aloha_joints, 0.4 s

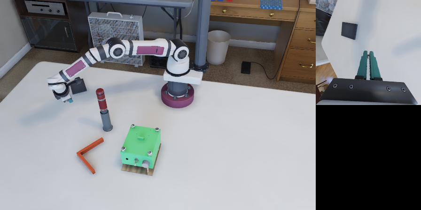R joints 53 67 48 -59 92 -21, 216 -489 846, -50 -20 -84, 61 61 -51, 6. Camera 1150 214 1787, -71 -20 -68, -24 97 -3
[0.920, 1.167, 0.833, -1.036, 1.605, -0.370, 0.08]

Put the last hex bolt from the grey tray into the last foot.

[0.719, 1.192, 0.823, -1.233, 1.758, -0.478, 0.04]
